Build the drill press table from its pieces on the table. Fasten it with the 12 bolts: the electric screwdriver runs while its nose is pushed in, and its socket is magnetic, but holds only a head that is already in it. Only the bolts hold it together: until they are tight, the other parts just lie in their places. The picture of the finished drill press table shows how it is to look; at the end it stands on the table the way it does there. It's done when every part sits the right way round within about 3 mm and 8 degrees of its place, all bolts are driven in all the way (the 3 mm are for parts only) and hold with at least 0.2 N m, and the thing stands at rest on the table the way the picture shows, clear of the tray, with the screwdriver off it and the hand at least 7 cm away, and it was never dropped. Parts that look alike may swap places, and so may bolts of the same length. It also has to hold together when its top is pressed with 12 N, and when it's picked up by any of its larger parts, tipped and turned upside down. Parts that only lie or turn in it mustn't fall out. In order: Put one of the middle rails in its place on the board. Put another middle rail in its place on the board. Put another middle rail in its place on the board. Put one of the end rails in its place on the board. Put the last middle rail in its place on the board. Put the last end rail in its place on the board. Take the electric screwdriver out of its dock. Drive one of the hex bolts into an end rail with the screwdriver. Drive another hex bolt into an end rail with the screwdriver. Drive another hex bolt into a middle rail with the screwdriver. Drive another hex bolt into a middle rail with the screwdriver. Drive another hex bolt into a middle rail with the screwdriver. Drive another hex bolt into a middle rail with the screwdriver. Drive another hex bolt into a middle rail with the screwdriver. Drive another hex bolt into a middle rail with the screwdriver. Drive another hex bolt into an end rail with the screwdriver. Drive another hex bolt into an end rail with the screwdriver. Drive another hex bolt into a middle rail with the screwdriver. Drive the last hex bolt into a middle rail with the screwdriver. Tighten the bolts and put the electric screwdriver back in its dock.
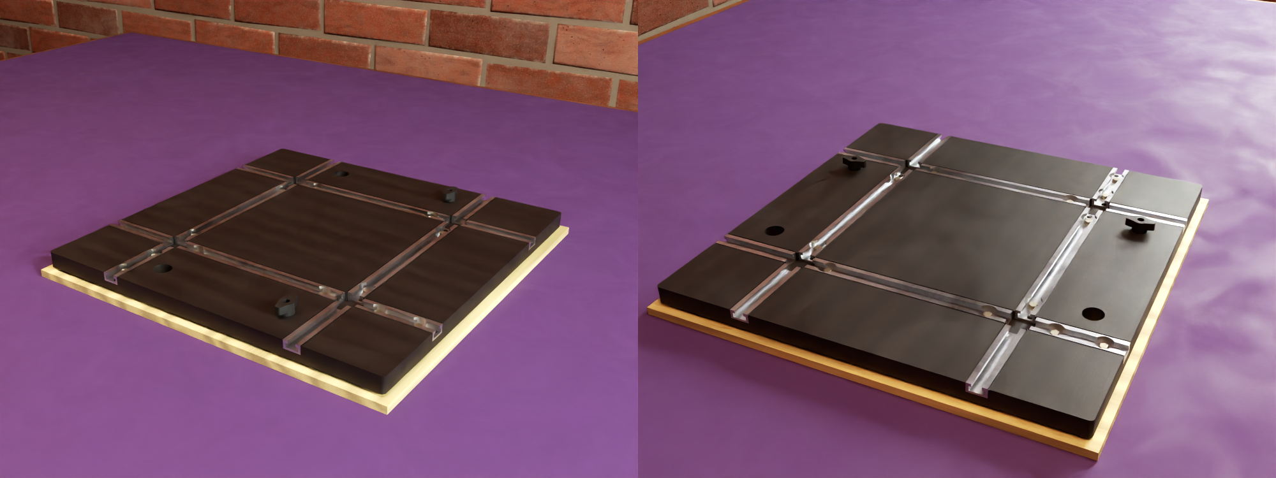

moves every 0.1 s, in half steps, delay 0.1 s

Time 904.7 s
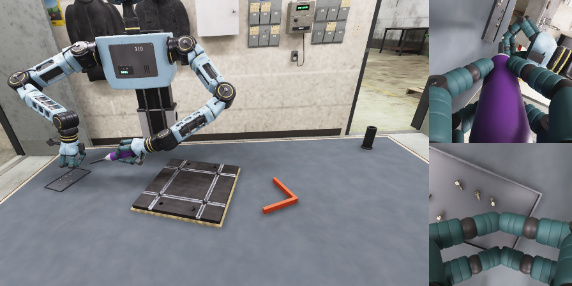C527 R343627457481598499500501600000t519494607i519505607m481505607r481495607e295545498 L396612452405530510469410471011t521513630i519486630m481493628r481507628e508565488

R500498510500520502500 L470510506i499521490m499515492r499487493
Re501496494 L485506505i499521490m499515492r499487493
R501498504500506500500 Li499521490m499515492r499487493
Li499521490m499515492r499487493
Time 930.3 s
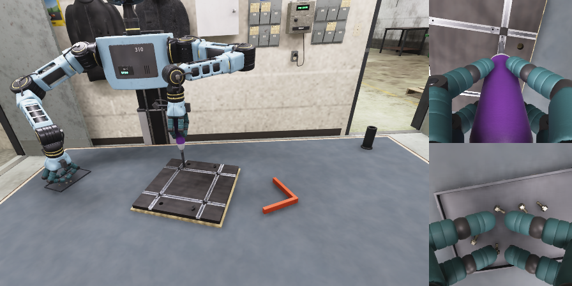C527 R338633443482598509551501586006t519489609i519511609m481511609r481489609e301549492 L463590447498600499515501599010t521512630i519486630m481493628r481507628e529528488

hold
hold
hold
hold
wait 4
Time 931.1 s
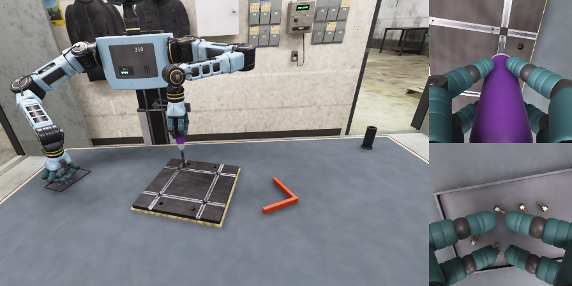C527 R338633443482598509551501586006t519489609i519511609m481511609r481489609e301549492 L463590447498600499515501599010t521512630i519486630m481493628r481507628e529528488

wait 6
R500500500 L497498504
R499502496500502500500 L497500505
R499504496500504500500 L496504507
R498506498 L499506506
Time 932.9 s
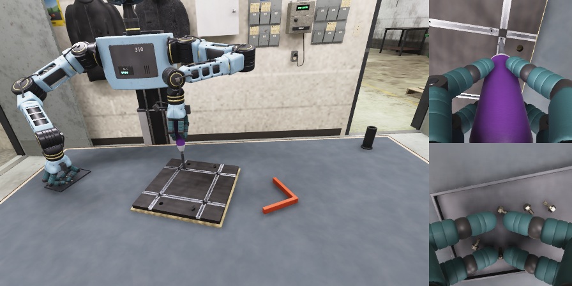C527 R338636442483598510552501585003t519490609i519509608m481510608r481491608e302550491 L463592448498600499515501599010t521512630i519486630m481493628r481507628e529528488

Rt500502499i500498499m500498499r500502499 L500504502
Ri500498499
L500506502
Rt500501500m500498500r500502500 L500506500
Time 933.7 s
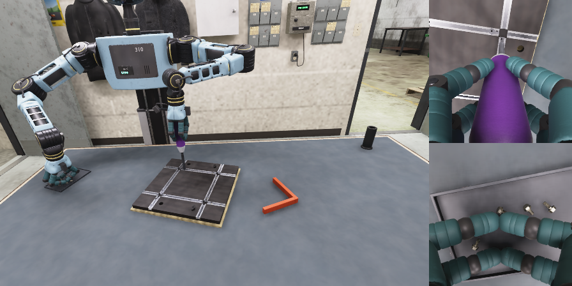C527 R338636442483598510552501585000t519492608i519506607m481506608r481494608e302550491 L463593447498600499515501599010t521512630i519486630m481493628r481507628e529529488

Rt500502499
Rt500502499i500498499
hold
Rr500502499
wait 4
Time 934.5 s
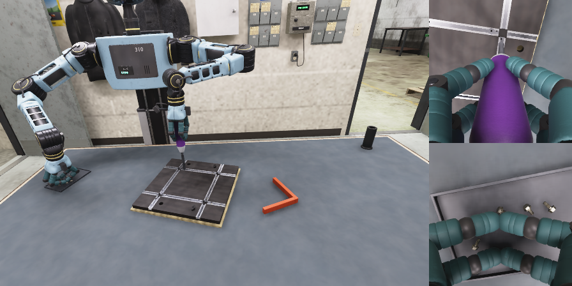C527 R338636443483598510552501585000t519493608i519506608m481506607r481494608e302550491 L463593448498600499515501599010t521512630i519486630m481493628r481507628e529529488

hold
hold
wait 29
Rt500502499i500497499m500497499r500503499 L500502502
Rt500504497i500494496m500494496r500506496 L500504502
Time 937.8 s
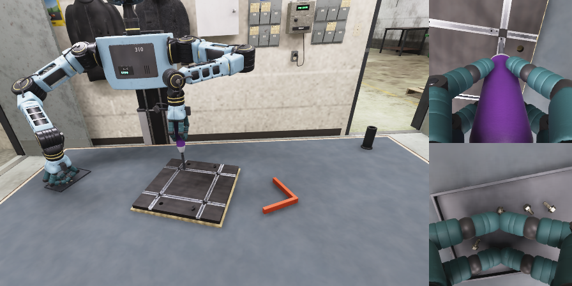C527 R338636443483598510552501585000t519493608i519506608m481506607r481494608e302550491 L463593448498600499515501599010t521512630i519486630m481493628r481507628e529529488

R500500502t500507495i500490493m500491493r500509493 L500506502
Rm500491493r500509493 L500508502
Ri500491493 L500510502
L500510502
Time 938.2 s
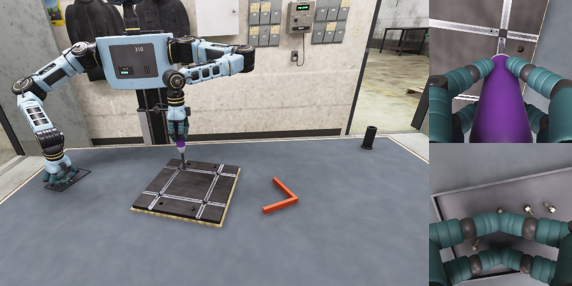C527 R337636443483598510552501585000t519494607i519504607m481505608r481495608e302550491 L463594448498600499515501599010t521512630i519486630m481493628r481507628e529529488

L500510502
hold
L500508502
hold
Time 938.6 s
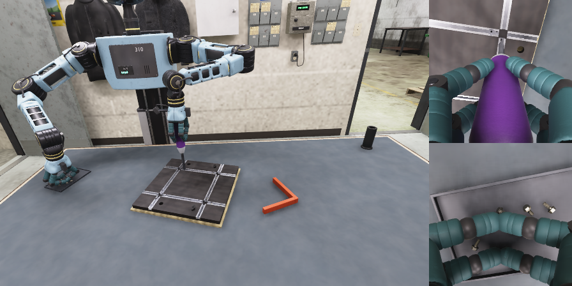C527 R337636443483598510552501585000t519494607i519504607m481505608r481495608e302550491 L462595448498600499515501599010t521512630i519486630m481493628r481507628e528529488

hold
L502508502
L502508500
R502496500 Lm500514493
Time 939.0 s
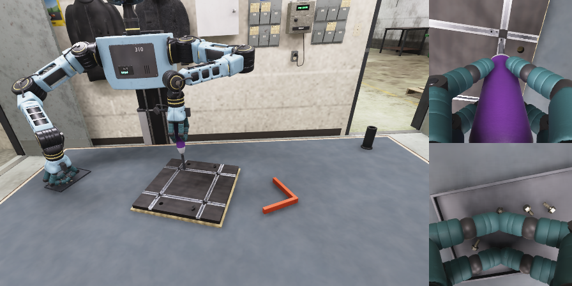C527 R337636443483598510552501585000t519494607i519504607m481505608r481495608e302550491 L462595448498600499515501599010t521512630i519486630m481493628r481507628e528529488

R502492500
R502486500
R500482500
R500476500e496484497 L500506502
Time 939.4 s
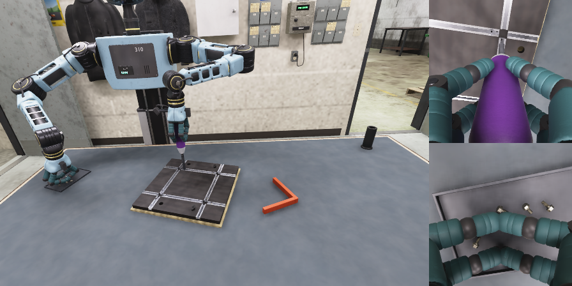C527 R338635443483598510552501585000t519494607i519504607m481505608r481495608e302550491 L463595447498600499515501599010t521512630i519486630m481493628r481507628e528529488

R500472500
R500470500
R500474502 L502506502
R500482502
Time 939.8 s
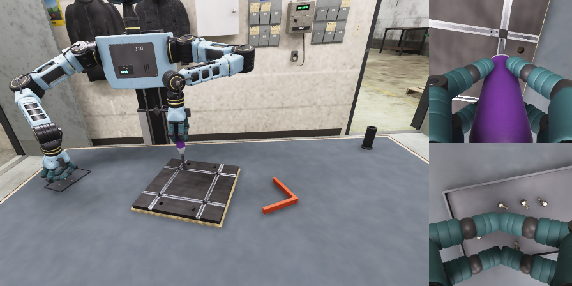C527 R338630442483598509552501585000t519494607i519504607m481505608r481495608e301548491 L462595448498600499515501599010t521512630i519486630m481493628r481507628e528529488

hold
hold
L502506502
hold
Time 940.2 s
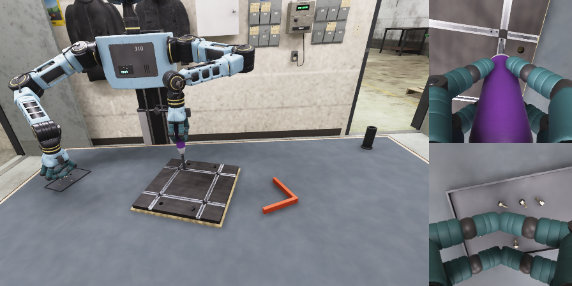C527 R337629443483598510552501585000t519494607i519504607m481505608r481495608e300547491 L463595448498600499515501599010t521512630i519486630m481493628r481507628e528529488

hold
hold
hold
hold
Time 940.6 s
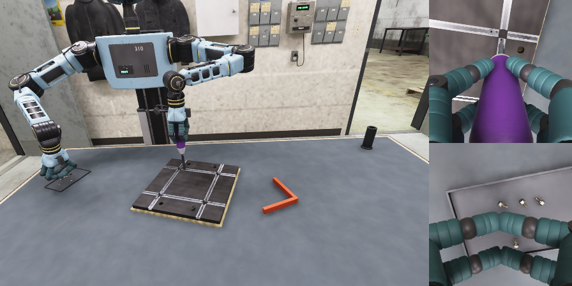C527 R337629443483598510552501585000t519494607i519504607m481505608r481495608e300547491 L463595448498600499515501599010t521512630i519486630m481493628r481507628e528529488

hold
hold
hold
Lt497489495
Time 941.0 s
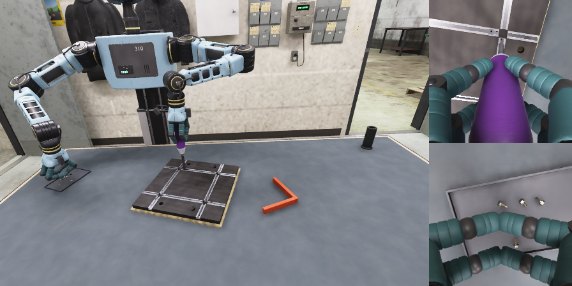C527 R337629442483598510552501585000t519494607i519504607m481505608r481495608e300547491 L463595448498600499514501599010t521511629i519485630m481495627r481508628e529529488

hold
hold
hold
hold
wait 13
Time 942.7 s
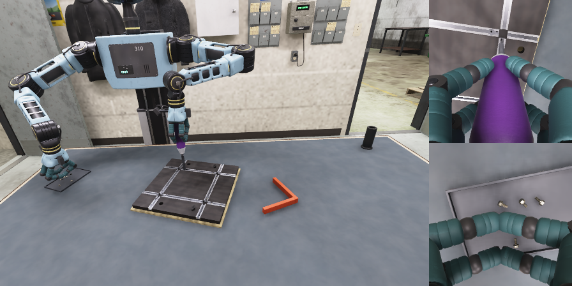C527 R337629442483598510552501585000t519494607i519504607m481505608r481495608e300547491 L463595448498600499515501599010t521512629i519486630m481494628r481508628e529529488

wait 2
Li500519492m500512494r500487494
Lt497493497i500513495m500506497r500493497
Lt497496499i500509497m500502499r500497499
Lt498497499i500506498m500501500r500499500
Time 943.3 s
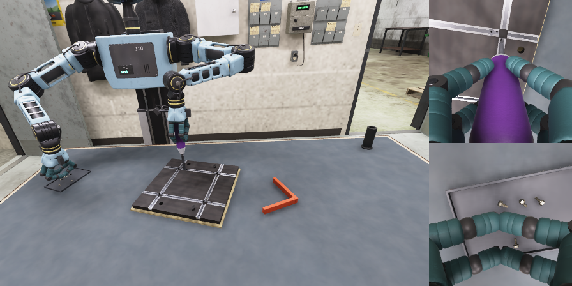C527 R337629443483598510552501585000t519494607i519504607m481505608r481495608e300547491 L463595448498600499515501599010t521512629i519486630m481494628r481508628e529529488

Lt498498500i500505499m500499501r500501501
Lt498498500i500503499m500498501r500503501
Lt498499500i500502499m500497501
Lm500496501r500504501
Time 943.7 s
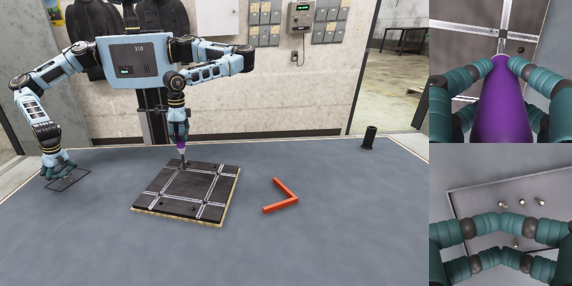C527 R337629443483598510552501585000t519494607i519504607m481505608r481495608e300547491 L463595448498600499515501599013t520514631i519485630m481492628r481509628e529529488

Lt498499500i500501500m500496502
Lm500496502r500505502
Lt498500500m500495502
hold
Lm500496502
Lt498495498i500508497m500502499r500499499
Lt498489496i500516493m500510496r500491496
Lt498485493i500522489m500515492r500485492
Li500521490r500486493
L502502502
L500496502t498487494
L500488502
L500480502
L500466502
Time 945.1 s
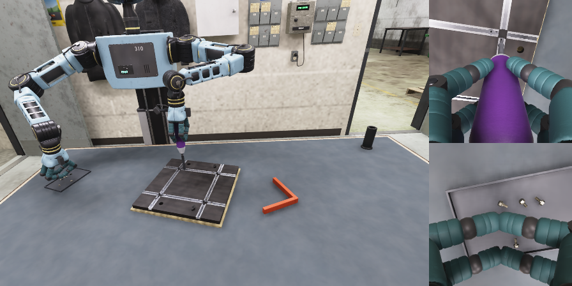C527 R337629442483598510552501585000t519494607i519504607m481505608r481495608e300547491 L463594448498600499515501599011t521513630i519486630m481493628r481507628e529529488

L500450502
R499498504 L499448504
L502456502
L502470502
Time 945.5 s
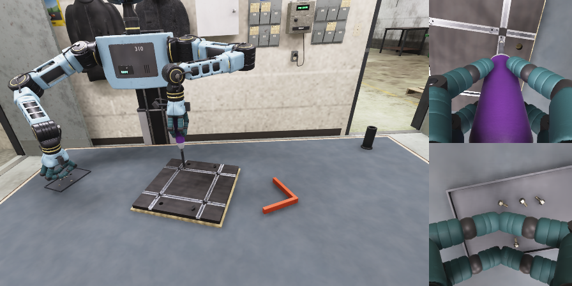C527 R338629442483598510552501585000t519494607i519504607m481505608r481495608e300547491 L463588448498600499515501599011t521513630i519486630m481493628r481507628e529527489

hold
hold
hold
hold
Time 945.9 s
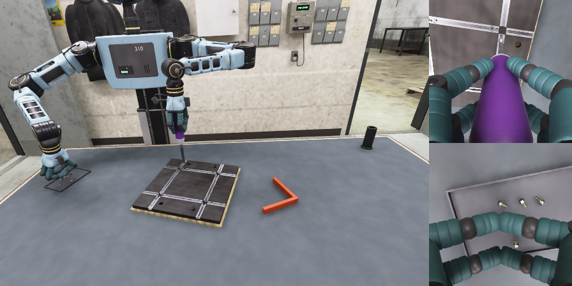C527 R338629442483598510552501585000t519494607i519504607m481505608r481495608e300547491 L463585448498600499515501599011t521513630i519486630m481493628r481507628e529526489

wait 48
Lt498486494
hold
hold
Lt498487494r500486493
hold
hold
hold
hold
hold
hold
hold
hold
hold
hold
hold
hold
hold
hold
hold
hold
R501498504500498500500 L493496503501496504500
R502498509500494500500 L487496501500488508500
R505498513500490500500 L477494503503480517500
R506498520500486500500 L469492504505470524500
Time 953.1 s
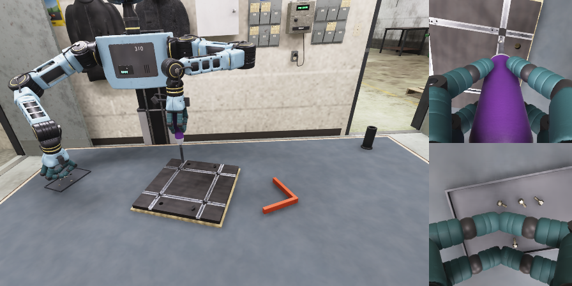C527 R338629443482598510551501586000t519494607i519504607m481505608r481495608e300547492 L462585448496600499512501599011t521513630i519486630m481493628r481507628e529526489

R509496524500482500500 L456492503508460532500
R510496529500478500500 L448494503513452537500
R511496533500476500500 L440498504516448542500
R511496537500476500500 L436502505519446545500
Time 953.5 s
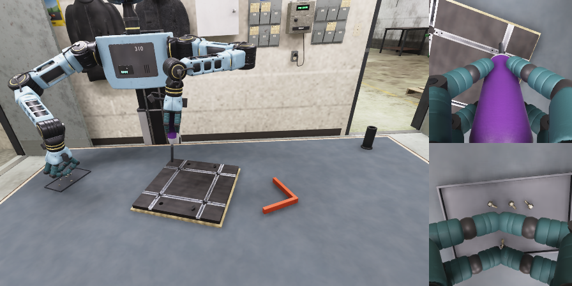C527 R339628446482598508543501590000t519494607i519504607m481505608r481495608e299546493 L455584448481598501492497600011t521513630i519486630m481493628r481507628e530527490

R510496539500474500500 L433510506523446546500
R511496537500474500500 L431516508527446545500e499516504
R511498537500474500500 L429522508531448545500
R511498535500476500500 L427528507535450546500
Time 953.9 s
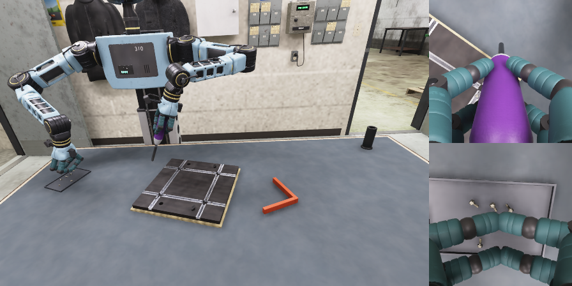C527 R341628452481598505529501596000t519494607i519504607m481505608r481495608e297545496 L443586448456590504465479591010t521513630i519486630m481493628r481507628e530530491

R509498533500478500500 L425534507538452545500
R509496526502482500500 L422540510540456545500
R506496522502486500500 L418546509544458544500
R505496515500490500500 L416554509546460542500
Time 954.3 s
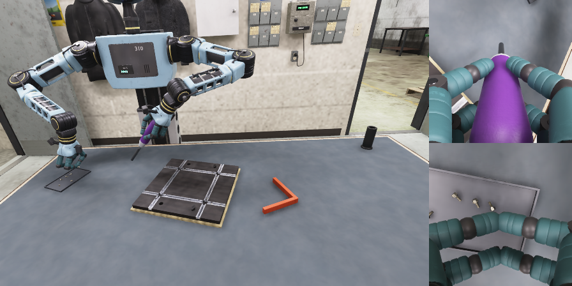C527 R342627457480598502516501599000t519494607i519504607m481505608r481495608e296545498 L430591449434575506451451572010t521513630i519486630m481493628r481507628e528535490

R502498511500494500500 L412560510548462543500e461570480
L412566510550466543500
L410568510553470542500
R502498502 L409568507553472540500
